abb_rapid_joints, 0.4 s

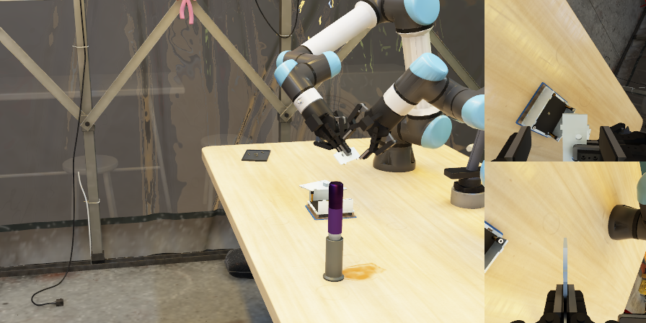R joints 22 14 102 99 48 -26, 410 41 202, -45 54 -71, -47 53 71, 2. L joints 4 -25 142 149 63 53, 409 151 244, 44 -49 -76, 49 -58 66, 61. Camera 978 1712 656, -16 -95 -27, -99 17 -1
T_ROB_R: MoveAbsJ [22.0,14.2,102.1,98.8,47.5,-25.8], vmax, fine, tool0;
T_ROB_R: g_MoveTo 2.0;
T_ROB_L: MoveAbsJ [4.1,-25.3,142.1,149.0,63.0,52.5], vmax, fine, tool0;
T_ROB_L: g_MoveTo 60.6;

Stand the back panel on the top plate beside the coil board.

T_ROB_R: MoveAbsJ [23.6,14.5,102.9,108.0,59.8,-35.7], vmax, fine, tool0;
T_ROB_R: g_MoveTo 0.0;
T_ROB_L: MoveAbsJ [-2.2,-23.0,131.7,130.4,73.7,43.1], vmax, fine, tool0;
